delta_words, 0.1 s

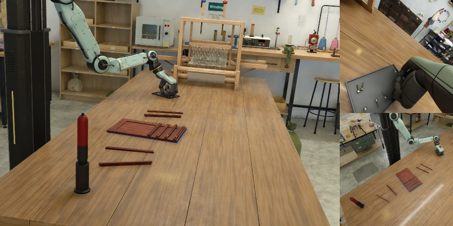R 28 566 2309, -2 100 1, 98 2 -20, 0, tips 23 49 128, 25 64 130, 8 54 76, -13 51 68. Base. Camera 566, 2 28 96, 100 -7 0

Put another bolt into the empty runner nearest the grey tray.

R right 0 tipaway 0 open 1t500503498i500497498m500499503r500499502 B500500500
